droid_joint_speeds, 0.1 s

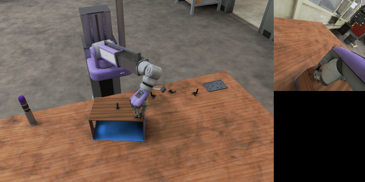R joints -13 106 225 -36 -94 77, 781 63 189, 7 3 -100, 36 -93 0, 0, tips 16 38 121, 17 58 122, 7 32 70, -8 28 64, -17 31 56. Torso joints 455. Base. Camera 1567 -169 1031, -74 20 -64, 29 96 -3

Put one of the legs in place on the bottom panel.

[0.00, 0.00, 0.000, 0.00, 0.00, 0.00, 0.99, -0.001, -0.039, 0.000, -0.007, 0.034, 0.006, 0.000, 0.010, 0.046, 0.000, 0.000, 0.016, -0.004, -0.005, 0.028, 0.000, 0.000, 0.000, 0.00]
